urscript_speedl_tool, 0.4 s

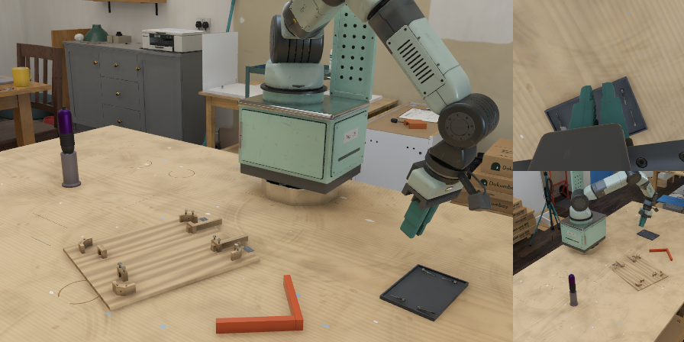R 287 388 839, -19 94 28, 82 -1 58, 10. Camera 485, 1 33 95, 100 -2 0

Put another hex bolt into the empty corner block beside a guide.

speedl(in_tool([-0.155, 0.087, 0.021, 0.04, 0.41, -0.07]), a=5)
rq_move(227)
